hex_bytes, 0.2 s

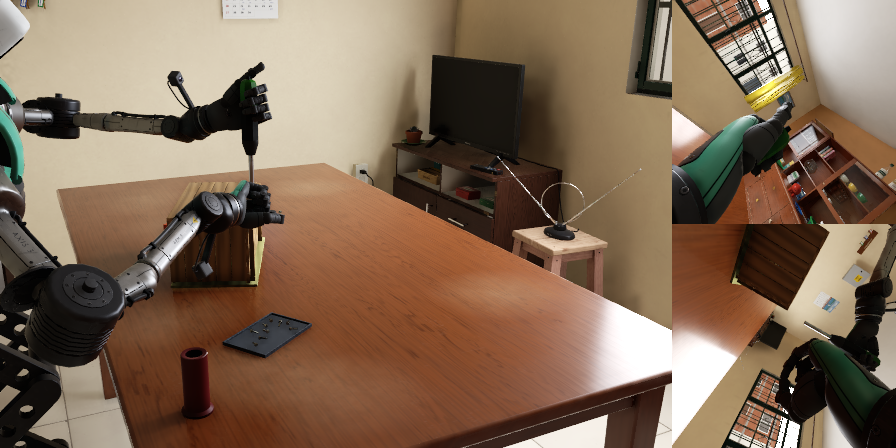R -99 377 1243, 88 21 43, -44 0 90, 0, tips 18 41 106, 20 53 108, 7 45 63, -10 43 56, -22 42 51. L -155 162 1346, 49 -27 -83, -82 18 -54, 0, tips 66 -95 78, 21 -43 88, 5 -33 78, -11 -35 77, -29 -47 78. Base. Camera 582, 0 30 95, 100 0 0

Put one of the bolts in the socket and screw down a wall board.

7E680480C80D7EA80AFF9800800800800800800800800800800800800800800800800800800800800800FFF800800800800800800800800800800800800800800800800800800
